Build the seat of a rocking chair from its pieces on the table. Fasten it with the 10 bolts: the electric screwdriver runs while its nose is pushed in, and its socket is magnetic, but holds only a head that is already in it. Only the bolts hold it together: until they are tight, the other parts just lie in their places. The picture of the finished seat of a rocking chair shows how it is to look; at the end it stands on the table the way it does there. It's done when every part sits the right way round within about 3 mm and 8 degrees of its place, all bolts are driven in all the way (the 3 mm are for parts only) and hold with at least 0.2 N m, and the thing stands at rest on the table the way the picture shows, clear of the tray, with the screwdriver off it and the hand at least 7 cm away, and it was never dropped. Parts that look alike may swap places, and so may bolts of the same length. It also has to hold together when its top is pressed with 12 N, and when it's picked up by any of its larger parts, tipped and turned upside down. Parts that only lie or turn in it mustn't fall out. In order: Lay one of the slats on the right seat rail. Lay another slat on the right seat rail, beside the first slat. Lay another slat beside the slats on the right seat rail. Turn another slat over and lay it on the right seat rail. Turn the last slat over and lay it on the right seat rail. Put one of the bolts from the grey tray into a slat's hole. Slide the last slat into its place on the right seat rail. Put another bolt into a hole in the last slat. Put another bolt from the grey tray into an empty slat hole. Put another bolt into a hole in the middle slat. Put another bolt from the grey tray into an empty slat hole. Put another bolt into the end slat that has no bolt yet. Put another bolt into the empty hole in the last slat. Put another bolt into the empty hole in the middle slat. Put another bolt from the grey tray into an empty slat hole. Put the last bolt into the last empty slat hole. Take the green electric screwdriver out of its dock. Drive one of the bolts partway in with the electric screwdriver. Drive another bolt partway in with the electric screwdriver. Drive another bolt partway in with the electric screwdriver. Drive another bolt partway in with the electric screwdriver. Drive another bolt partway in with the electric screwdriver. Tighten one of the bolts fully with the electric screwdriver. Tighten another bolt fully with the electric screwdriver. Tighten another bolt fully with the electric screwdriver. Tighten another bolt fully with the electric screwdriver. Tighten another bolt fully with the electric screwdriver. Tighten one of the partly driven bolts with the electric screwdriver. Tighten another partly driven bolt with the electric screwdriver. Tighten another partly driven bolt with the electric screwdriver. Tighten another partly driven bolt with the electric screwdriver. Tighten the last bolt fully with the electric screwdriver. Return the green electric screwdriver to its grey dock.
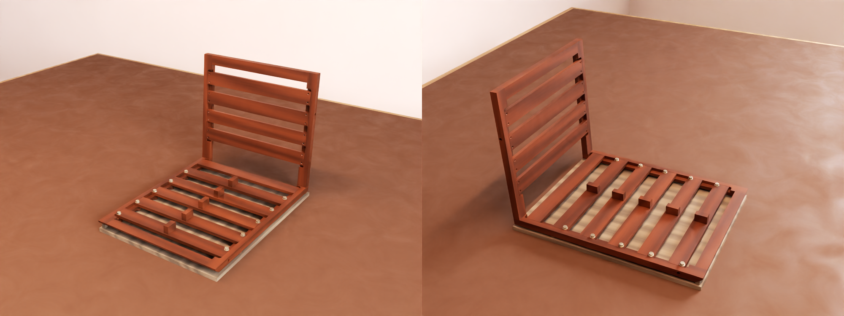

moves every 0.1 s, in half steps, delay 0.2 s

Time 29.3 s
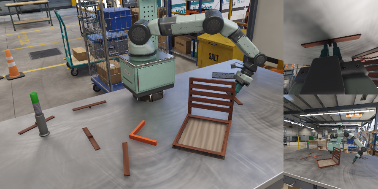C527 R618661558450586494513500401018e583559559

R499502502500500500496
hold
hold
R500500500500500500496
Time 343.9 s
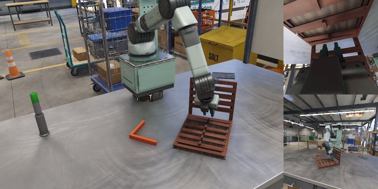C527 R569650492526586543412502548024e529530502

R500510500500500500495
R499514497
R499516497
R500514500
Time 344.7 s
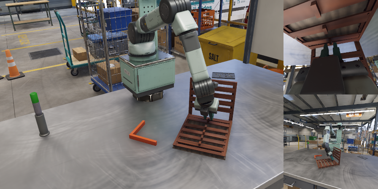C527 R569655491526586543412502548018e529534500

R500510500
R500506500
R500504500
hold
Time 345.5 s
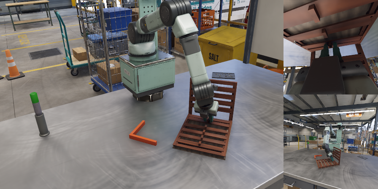C527 R569658492526586543413502549014e530536499

hold
R500500500500500500497
hold
hold
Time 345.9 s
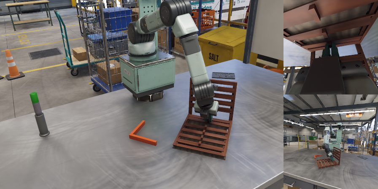C527 R569658492526586543412502548008e530536499

hold
R500498500500500500497
R500494500
R501492498
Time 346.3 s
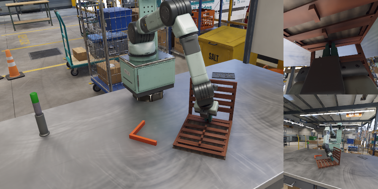C527 R569658492526586543413502548007e530536499

R501492498
R500490500
R498490499
R497494497499498502500
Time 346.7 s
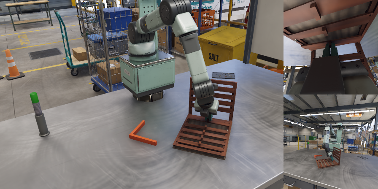C527 R569656491526586543413502548007e530535500

R497496495501496504500
R497498495503494505500
R494500494503492505500
R495500496503492505500
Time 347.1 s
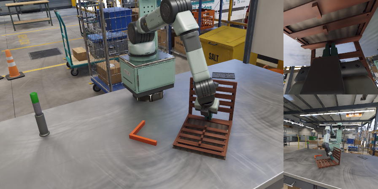C527 R568655491523587544412500547007e530534500

R497500495503494505500
R497500497503494503500
R497500497501496503500
hold
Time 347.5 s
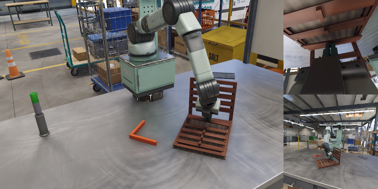C527 R567655489518587547409496542007e533536501

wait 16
R500502500
R500504500
R500506500
R500508500
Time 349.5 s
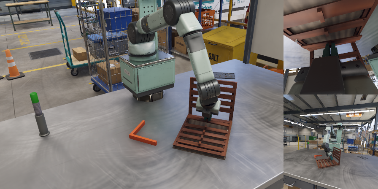C527 R567655489517587547409495541007e533536501

R500508500
R500506500
R502504501
R503502499
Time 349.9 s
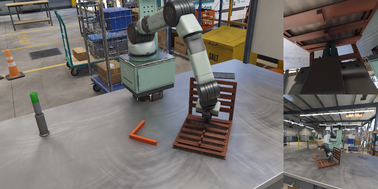C527 R567656489517587547409495541007e533538500

R503502499
hold
R502502501499500497500
hold
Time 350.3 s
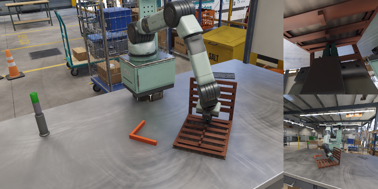C527 R567657489517587547409495541007e534538500

R502502501499500497500
R502502501499500496500
R500502500499500496500
R500502500499500497500
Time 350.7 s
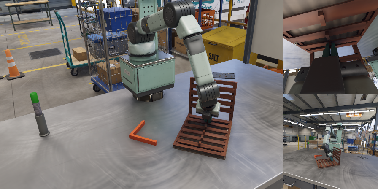C527 R567658489518587546409497541007e533538500

R499502502499500497500
R500504500
hold
R500502500
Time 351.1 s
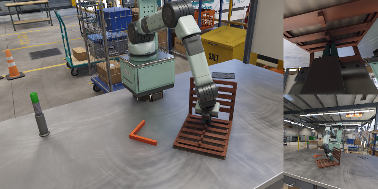C527 R567658489520587546409500541007e532538499

hold
R500502500
R500504500
R499504502
R500500500
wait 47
R500500500500500500511
hold
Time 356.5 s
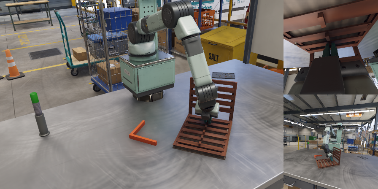C527 R567658489520587546409500541007e532539499

hold
hold
hold
R499490502
R499476502
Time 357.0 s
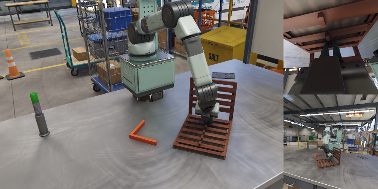C527 R567658489520587546409500541018e532539499

R498458499
R497442497
R491424495497502501500
R487410494
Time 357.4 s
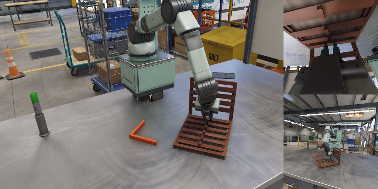C527 R567652489520587546409500541018e531534501

R491398495495502503500
R498398499494500504500
R511396504492498504500
R520402509490494505496
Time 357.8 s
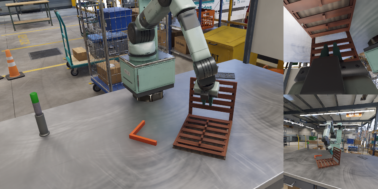C527 R565631488520588542409500543018e528519508

R537414516487490506500
R553426524487486508500
R566442536485482508497
R570460544486480506500
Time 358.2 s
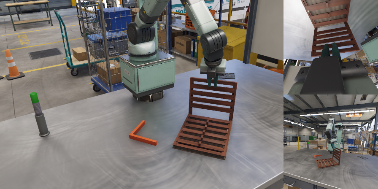C527 R571611491514592536407500537014e528506521

R576474550484478505500
R577482554484476505500
R577492561484476503500
R575500562482478503500
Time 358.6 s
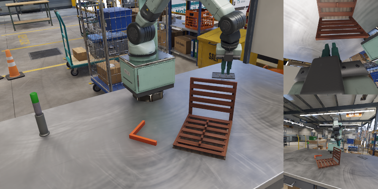C527 R587603501505597525403499522011e535501533

R570506569483478501500
R566510574485478501500
R565514578485478501500
R563516577485478499500
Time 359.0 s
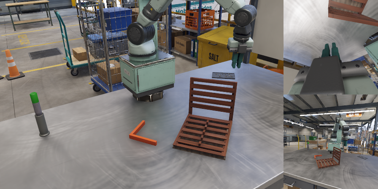C527 R603603515499599513400499505011e544501543

R559520582484478497500
R554526585484478497500
R548530585486478498500
R544532590486480498500
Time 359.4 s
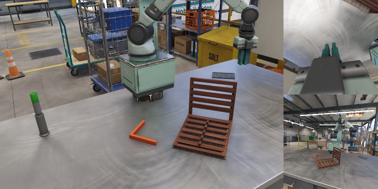C527 R616607533498600501401499488011e552503554

R540532591486480498500
R537534588487480496500
R534534584487480494500
R530538590487480494500
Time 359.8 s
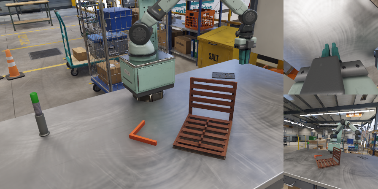C527 R626614552501600490404498473011e560507567

R527540586487482496500
R524542588489482494500
R522544589489480494500
R519546590487480494500
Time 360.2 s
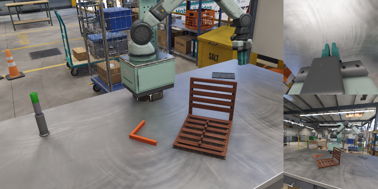C527 R632623572506598481409498459011e565512581

R515546589488482492500
R513546590490482492500
R508550591490482492500
R506552590490484491500
